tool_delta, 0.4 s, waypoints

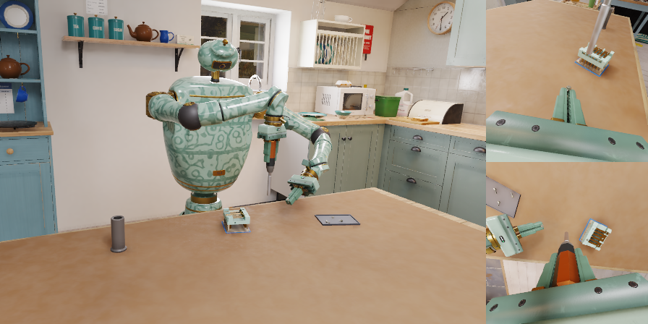R 110 302 1348, -2 100 1, -66 -1 -75, 29. L 197 470 1384, -58 51 -64, -70 10 71, 3. Base. Camera 549, 1 23 97, 100 -4 0

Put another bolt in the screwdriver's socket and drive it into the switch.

R500500499500500500490 L536538554503535487501 B500500501
